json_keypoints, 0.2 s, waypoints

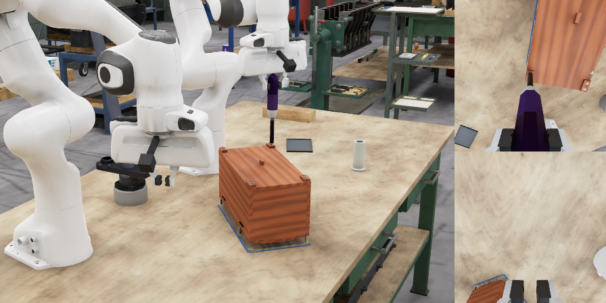R 439 -460 299, 0 0 -100, -96 -29 0, 11. L 383 170 357, 3 -1 -100, -60 -80 -1, 28. Camera 1131 -1455 757, -46 83 -32, 88 48 -1
{"right": {"points": [439.4, -460.0, 419.4, 454.4, -455.1, 299.4, 424.6, -464.3, 299.4]}, "left": {"points": [379.3, 172.0, 477.4, 368.5, 151.3, 357.3, 397.0, 189.6, 357.6]}}

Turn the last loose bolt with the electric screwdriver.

{"right": {"points": [439.4, -459.9, 419.4, 454.4, -455.1, 299.4, 424.6, -464.2, 299.4]}, "left": {"points": [378.8, 172.4, 468.5, 370.2, 155.7, 348.5, 392.7, 185.9, 348.6]}}
